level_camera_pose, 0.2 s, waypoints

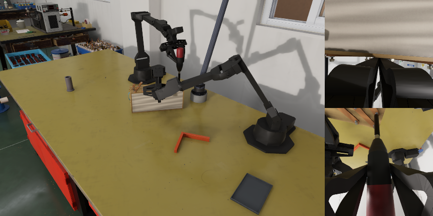R 94 393 1166, 38 66 -64, 87 -1 50, 36. L -22 529 1116, -8 31 95, -100 1 -9, 0. Camera 664, 0 50 86, 100 -1 0
R524598542538566436587499550036 L494632529492531595400501491000

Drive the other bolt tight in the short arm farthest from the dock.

R524598542538566436587499550026
